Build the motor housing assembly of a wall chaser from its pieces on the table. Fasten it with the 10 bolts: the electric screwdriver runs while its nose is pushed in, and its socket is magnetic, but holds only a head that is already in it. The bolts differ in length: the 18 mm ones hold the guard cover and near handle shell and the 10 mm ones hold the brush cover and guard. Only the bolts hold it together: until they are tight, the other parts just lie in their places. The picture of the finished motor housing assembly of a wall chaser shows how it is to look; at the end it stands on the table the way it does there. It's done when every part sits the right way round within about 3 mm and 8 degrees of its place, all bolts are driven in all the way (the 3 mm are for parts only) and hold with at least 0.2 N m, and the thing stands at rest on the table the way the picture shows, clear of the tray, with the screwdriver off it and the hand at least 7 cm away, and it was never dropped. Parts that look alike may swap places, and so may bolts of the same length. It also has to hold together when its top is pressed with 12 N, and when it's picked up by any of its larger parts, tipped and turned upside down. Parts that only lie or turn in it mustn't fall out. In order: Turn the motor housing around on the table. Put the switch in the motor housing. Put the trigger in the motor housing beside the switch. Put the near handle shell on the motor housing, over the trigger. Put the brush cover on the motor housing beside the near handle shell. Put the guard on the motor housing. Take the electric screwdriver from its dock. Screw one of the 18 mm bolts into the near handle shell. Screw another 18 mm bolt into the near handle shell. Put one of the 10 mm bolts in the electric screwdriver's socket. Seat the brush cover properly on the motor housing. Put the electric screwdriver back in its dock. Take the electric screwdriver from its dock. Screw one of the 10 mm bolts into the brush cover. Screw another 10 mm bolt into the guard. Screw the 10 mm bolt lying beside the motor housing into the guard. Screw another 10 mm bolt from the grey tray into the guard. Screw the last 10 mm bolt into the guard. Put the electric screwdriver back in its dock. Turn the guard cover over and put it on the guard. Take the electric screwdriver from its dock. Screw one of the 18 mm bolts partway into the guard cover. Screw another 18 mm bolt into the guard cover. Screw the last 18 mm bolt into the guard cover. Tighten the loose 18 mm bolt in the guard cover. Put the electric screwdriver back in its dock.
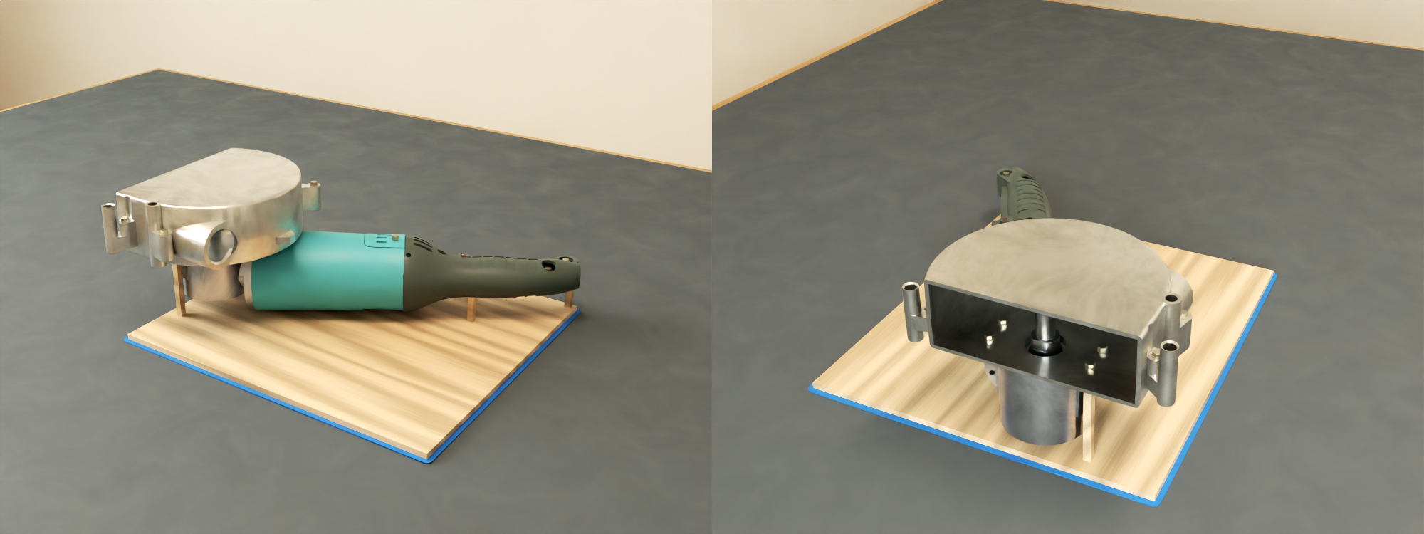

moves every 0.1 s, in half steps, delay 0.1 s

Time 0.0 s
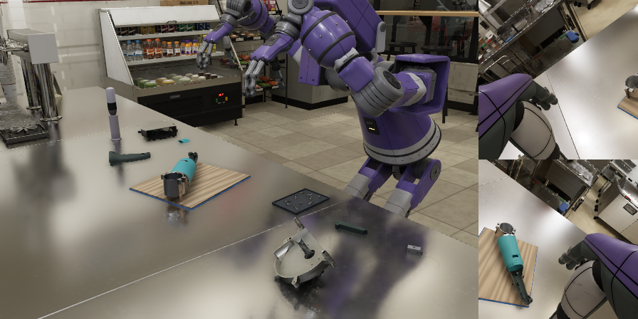C520 R480555641500600500419500442096t515488623i521606624m504606625r487607622e533533718 L516557536500600501582500558096t515512623i521394624m504394625r487393622e584558522

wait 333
R497500503500502500500
R490504512497506499500
R479510525493512498500
R467518538490516497500
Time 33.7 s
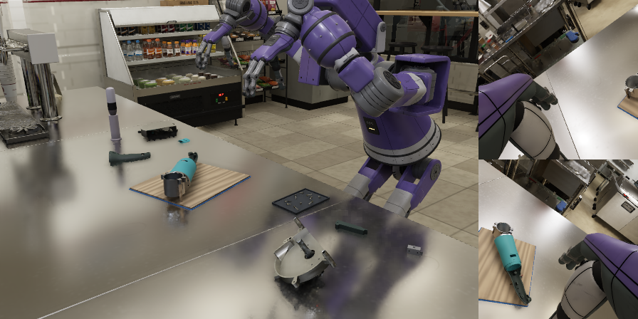C520 R479556643500600498417499444096t515488623i521606624m504606625r487607622e533534718 L516557536500600501582500558096t515512623i521394624m504394625r487393622e584558522

R458526547490522495500
R449538553488528491500
R445554554487532488500e485570512
R442570551486532486500
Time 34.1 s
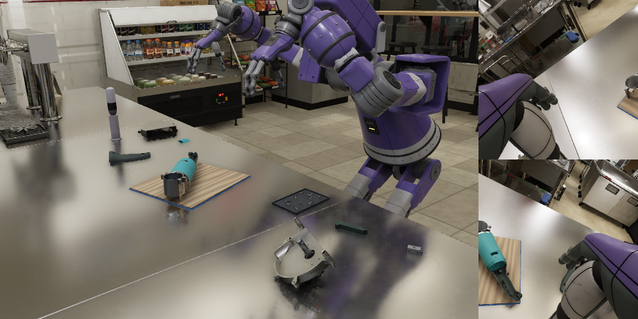C520 R468564654505599487407500463096t515488623i521606624m504606625r487607622e530550722 L516557536500600501582500558096t515512623i521394624m504394625r487393622e584558522

R440586541486532484500
R442600521489532483500e468594482
R447608496492530479500e462588467
R452610467495526481500
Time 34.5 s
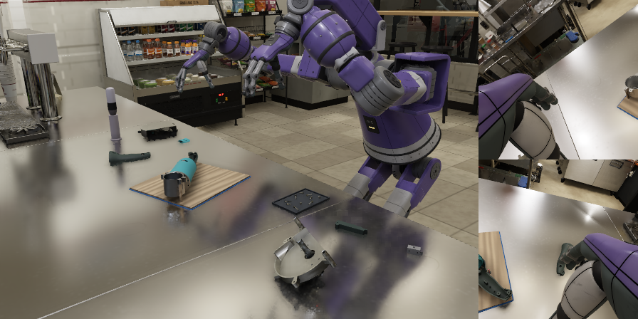C520 R456584659514596475402511486096t515488623i521606624m504606625r487607622e523570718 L516557536500600500582500558096t515512623i521394624m504394625r487393622e585558521

R458610439499522481500
R466594414505518483500
R475582392508512486500
R484562374512508493500
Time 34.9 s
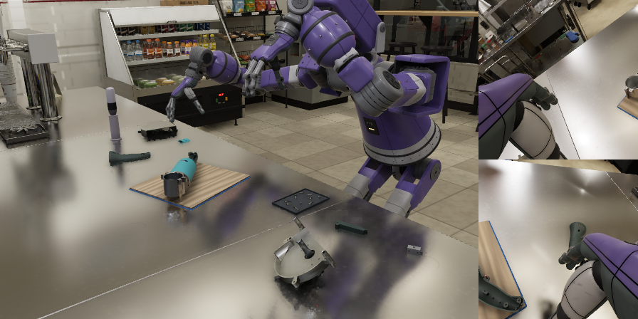C520 R449604644523594474403524498096t515488623i521606624m504606625r487607622e514584705 L516557536500600500582500558096t515512623i521394624m504394625r487393622e584558522

R493542364516506498500
R500520366518504504500e462506384
R505502368519504510500
R510486375519502517500
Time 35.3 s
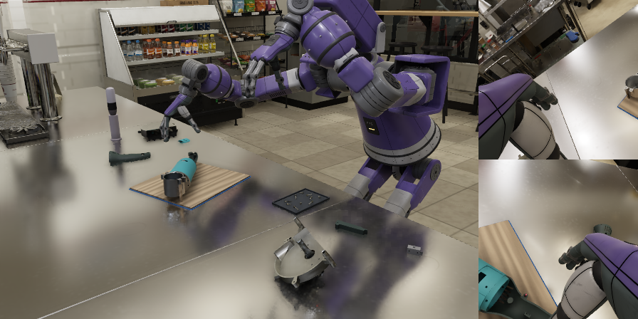C520 R448612616523596484403524505096t515488623i521606624m504606625r487607622e504590680 L516557536500600500582500558096t515512623i521394624m504394625r487393622e584558522

R512474387516502520500e486476403
R514466403514502520500
R514466422511502519500
R512472440510500516500
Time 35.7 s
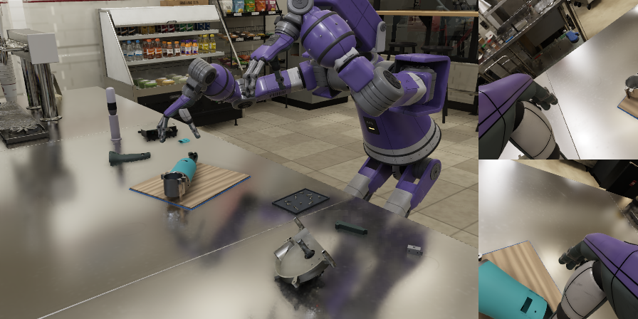C520 R450605592508600497401508509096t515488623i521606624m504606625r487607622e501585654 L516557536500600501582500558096t515512623i521394624m504394625r487393622e584558522

R511474453507500512500
R507482472503500509500e499484479
R504492488
hold
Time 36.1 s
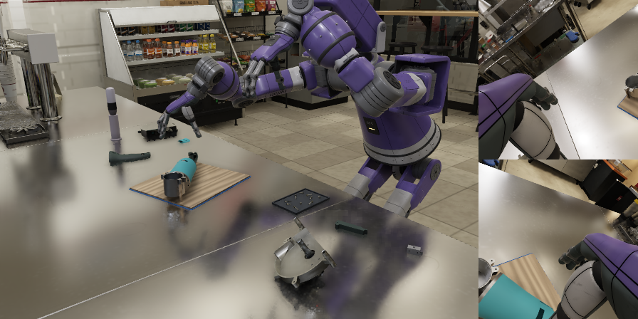C520 R451601585501600500400501510096t515488623i521606624m504606625r487607622e501582648 L516557536500600501582500558096t515512623i521394624m504394625r487393622e584558522

R500500500500500500500
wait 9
R500504500t500501500r500498500
R500518500t500507502i500496501m500498500
R497534499t500518504i500490503m500493501
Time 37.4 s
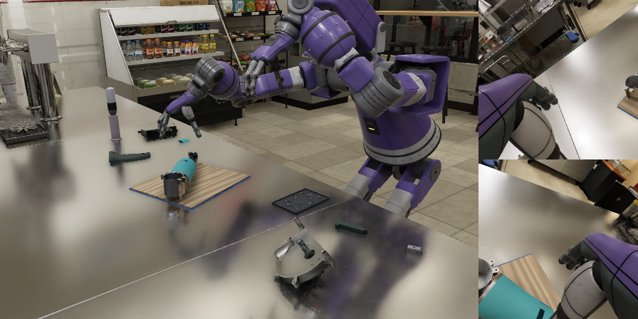C520 R451602585501600500400501510096t515489623i521605624m504606625r488605622e501582648 L516557536500600501582500558096t515512623i521394624m504394625r487393622e584558522

R497550499t500499500i500499500m500499500
R497558499i500503499
R498552501
R501540502
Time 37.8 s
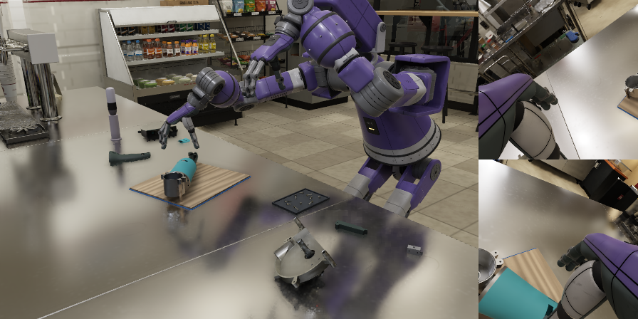C520 R451611585501600500400501510095t515493625i521602625m504604625r488605622e502587649 L516557536500600501582500558096t515512623i521394624m504394625r487393622e584558522

R501520502
R500508500
hold
hold
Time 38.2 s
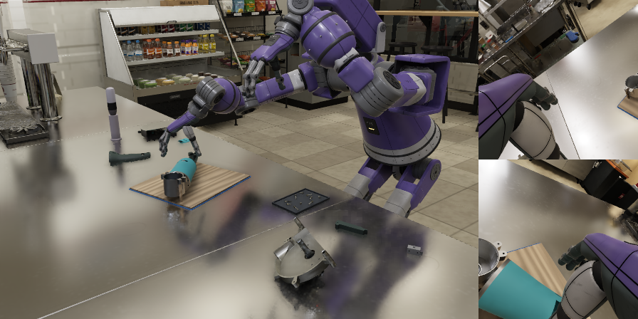C520 R451617585501600500400501510096t515490624i521604625m504605625r488605622e502590650 L516557536500600501582500558096t515512623i521394624m504394625r487393622e584558522

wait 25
R500508500
R502530499500502500500
R504554499498502501500
R504566501498502501500e509528512
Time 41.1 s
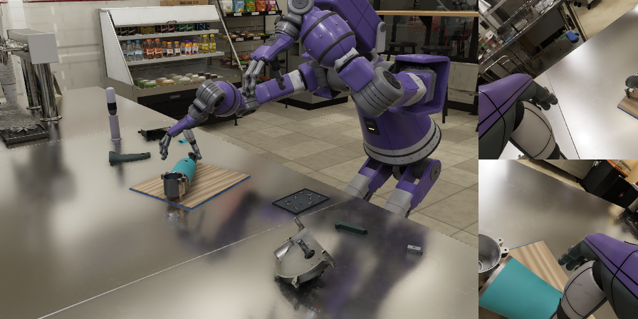C520 R451623585501600500401501510096t515490624i521604625m504605625r488605622e503593651 L516557536500600501582500558096t515512623i521394624m504394625r487393622e584558522

R503562503
R503546501
R501526497
R501514497
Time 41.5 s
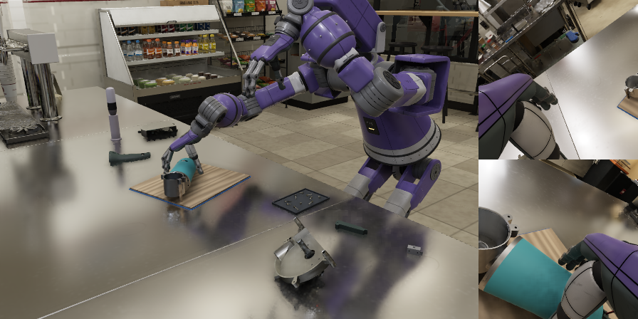C520 R452632585500600500401500511096t515490624i521604625m504605625r488605622e505596652 L516557536500600501582500558096t515512623i521394624m504394625r487393622e584558522

R500508500
R501504502
R501502502
R500502500
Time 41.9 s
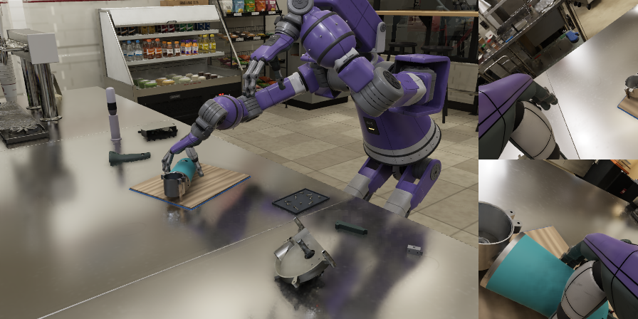C520 R452634585500600500401501511096t515490624i521604625m504605625r488605622e505597652 L516557536500600501582500558096t515512623i521394624m504394625r487393622e584558522

hold
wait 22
Rt500503501i500499501m500499500
Rt500507501i500493501m500495500r500495500
Ri500493501
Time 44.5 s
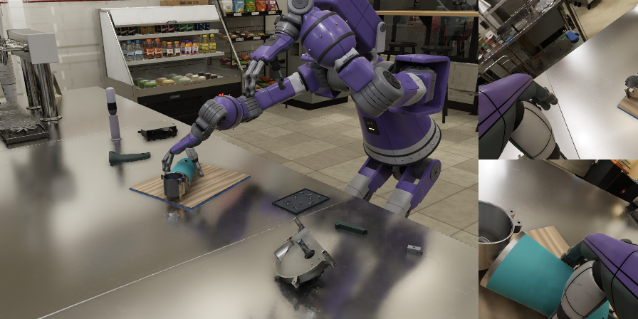C520 R452634585500600500401501511094t515493624i521601626m504603625r488603622e505597652 L516557536500600501582500558096t515512623i521394624m504394625r487393622e584558522

Rt500504500i500499500m500495500r500495500
Rt500503500i500507498m500495500r500495500
Rt500503500i500509498m500495500r500495500
Rt500504500m500495500r500495500
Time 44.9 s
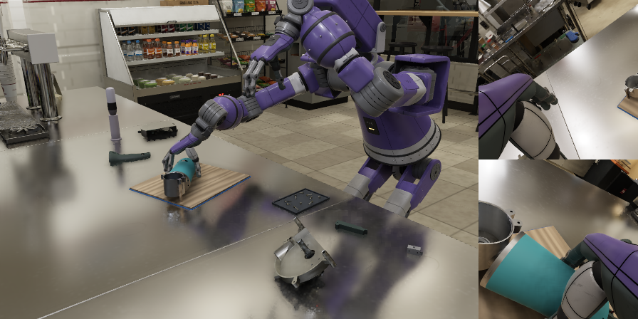C520 R452634585500600500401501511085t515498625i521600626m504596625r488596622e505597652 L516557536500600501582500558096t515512623i521394624m504394625r487393622e584558522

Rt500504500m500495500r500495500
Rt500504500m500495500r500495500
Rt500503500m500495500r500495500
Rt500503500m500495500r500495500
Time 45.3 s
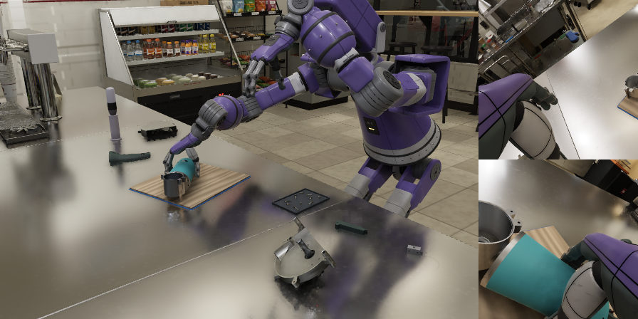C520 R452634585500600500401501511079t515503625i521604625m504590625r488590622e505597652 L516557536500600501582500558096t515512623i521394624m504394625r487393622e584558522

Rt500503500m500495500r500495500
Rt500503500m500495500r500499500
Rt500503500m500501500r500501500
Rt500503500m500501500r500501500
Rt500503500
Rt500503500
Rt500508500i500493502m500497500
Rt501525497i500483504m500492499r500499500
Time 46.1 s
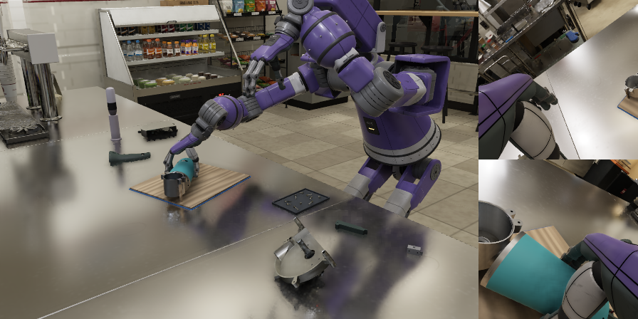C520 R452634585500600500401501511072t515509625i521602625m504588625r488589622e505597652 L516557536500600501582500558096t515512623i521394624m504394625r487393622e584558522

Rt503540491i499474503m500487498r500497500
Rt503541489i499477501m500485497r500495500
Rt504542488i500481499m500483497r500491500
Rt504542488i500485499m500482497
hold
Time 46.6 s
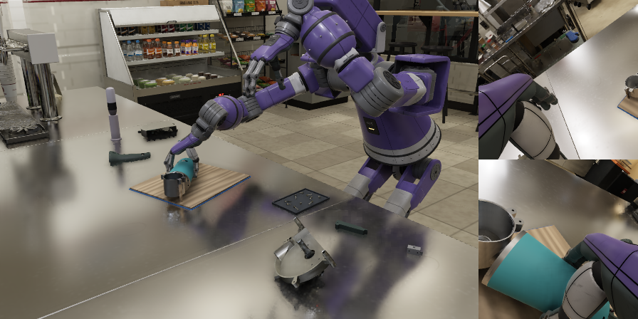C520 R452635585501600500401501511060t515512625i521587627m504587625r487588622e505598652 L516557536500600501582500558096t515512623i521394624m504394625r487393622e584558522

Ri500488500
hold
hold
hold
hold
hold
hold
hold
Rt503542487
hold
hold
Rt503542488m501482497
hold
hold
hold
hold
hold
Rr501491500
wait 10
R498494501
R497482499
R498468501499498503500
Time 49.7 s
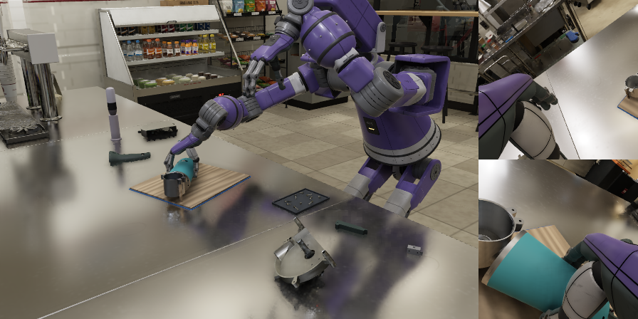C520 R452635585501600500401501511060t515512624i521587627m504587625r488588622e505598652 L516557536500600501582500558096t515512623i521394624m504394625r487393622e584558522

R506456504499488503500
R517458511500476500500t500542488
R520472514500466500500
R522488513500460500500t499542488e497496555
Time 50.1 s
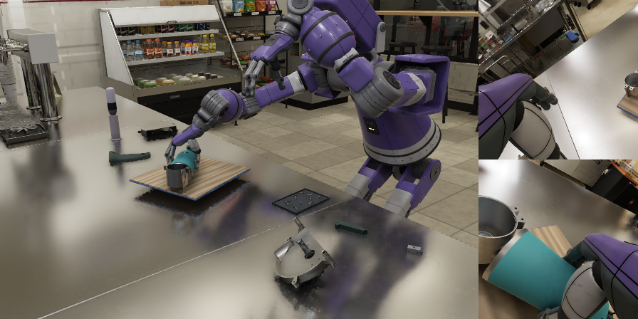C520 R455627587500600500400500494060t518512625i520587627m504587625r488587622e504596658 L516557536500600501582500558096t515512623i521394624m504394625r487393622e584558522

R522496513500458500500
R522496513499458498500t498542488
R522496513499458498500
R522498513500458500500
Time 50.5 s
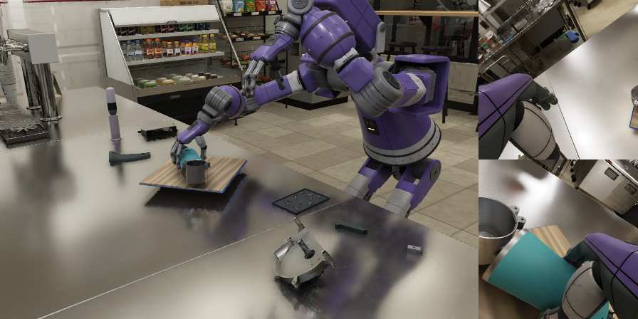C520 R459627589500600500406500467060t517512625i520587627m504587625r488588622e504595667 L516557536500600501582500558096t515512623i521394624m504394625r487393622e584558522

R521496516500458500500
R521494516499460498500
R522494513499460498500i501487500e504486539
R524498513502460499500
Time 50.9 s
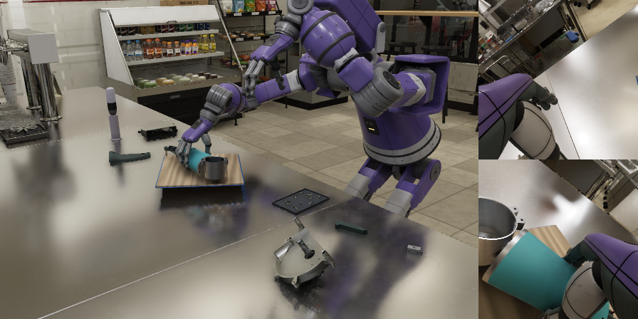C520 R463627592500600500420499439060t516512625i520587627m504587625r488588622e505595677 L516557536500600501582500558096t515512623i521394624m504394625r487393622e584558522

R522498513500458500500
R522498513499458498500r500492499
R522496513499458498500
R522496513500460500500
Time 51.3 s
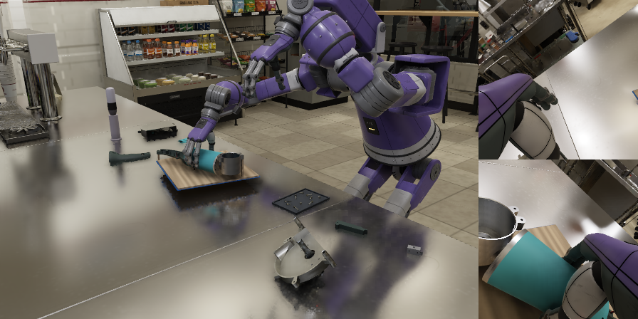C520 R468627595499600500444500417060t516512625i521587627m504587625r488588622e506593684 L516557536500600501582500558096t515512623i521394624m504394625r487393622e584558522

R523498515502460499500t499541488
R523498515502458499500r501491500
R524496514500460500500
R524496514499460498500
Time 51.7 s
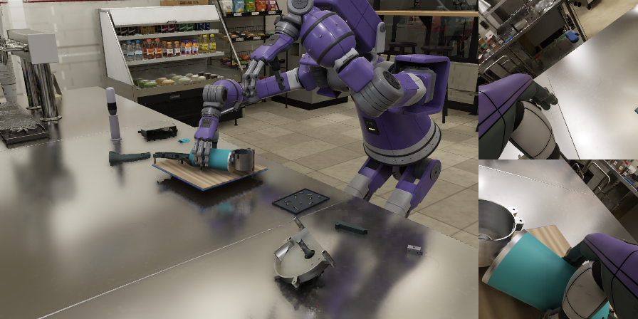C520 R473627598499600500472500404060t515512624i521587627m504587625r488588621e507591689 L516557536500600501582500558096t515512623i521394624m504394625r487393622e584558522

R524498514501458497500
R523496515502458499500
R523496517500458500500
R523496515500460500500e498494501
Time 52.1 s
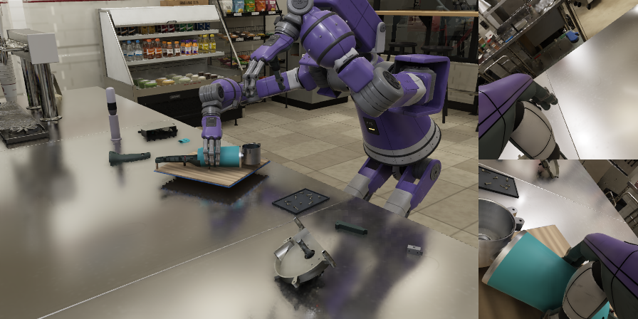C520 R479627602499600499507499400060t515512624i521587627m504587625r488588621e508591691 L516557536500600501582500558096t515512623i521394624m504394625r487393622e584558522

R522502513502460499500
R517508511502466499500
R509516507500480500500
R503518503r500491500
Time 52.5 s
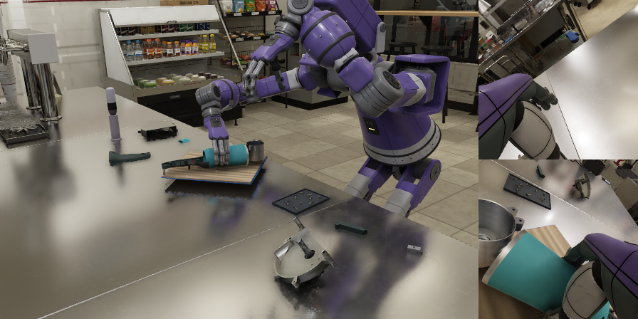C520 R483630604499600499530500405060t515512624i521587627m504587625r488588621e508591690 L516557536500600501582500558096t515512623i521394624m504394625r487393622e584558522

hold
R500498500
hold
hold
hold
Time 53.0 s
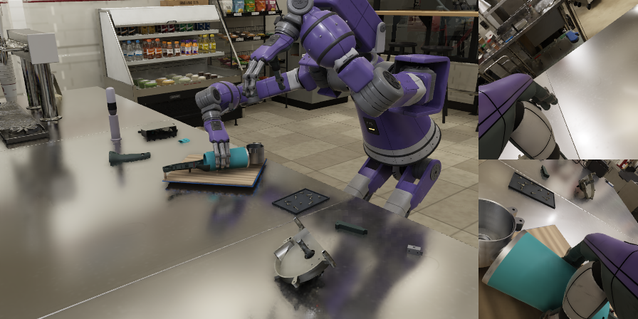C520 R483631605499600499530500405060t515512624i521587627m504587625r488588622e508592690 L516557536500600501582500558096t515512623i521394624m504394625r487393622e584558522

hold
hold
Rt501541488
hold
hold
hold
hold
hold
hold
Ri500487500
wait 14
R500498500503500501500
R500500500
R502502499503500501500
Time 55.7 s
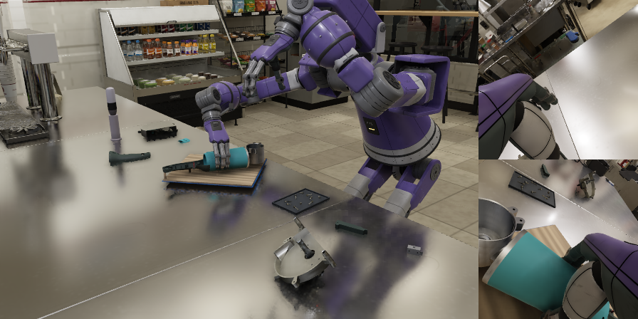C520 R482632605499600500530501405060t515512624i521587627m504587625r488588622e508592690 L516557536500600501582500558096t515512623i521394624m504394625r487393622e584558522

R502502499
R502504499503500501500
R500504500
R500504500502500499500
